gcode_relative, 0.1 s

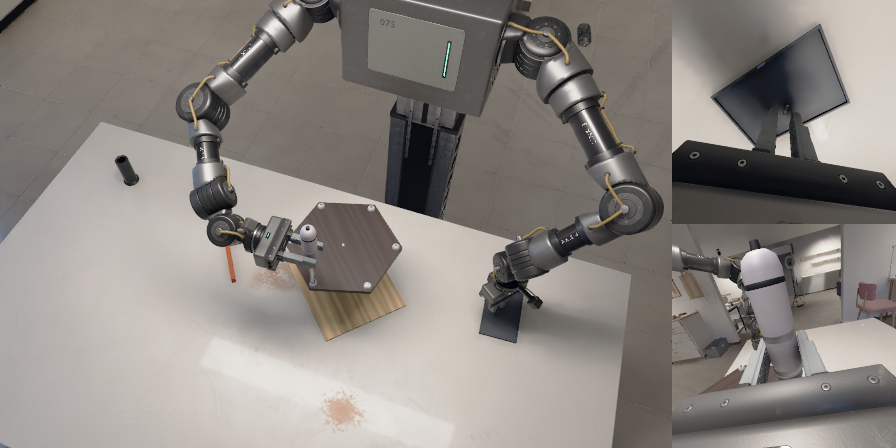R 579 -48 335, -9 100 0, 100 9 1, 34. L 375 361 27, 1 2 -100, 79 -61 -1, 16. Base. Camera 1138 277 1402, -50 -24 -83, -40 92 -3

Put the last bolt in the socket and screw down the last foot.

T1 G91 G1 X0.0 Y0.0 Z0.0 A0.0 B0.0 C0.0 S0.0
T2 G91 G1 X-0.2 Y0.1 Z-1.7 A0.0 B0.0 C-0.3 S13.2
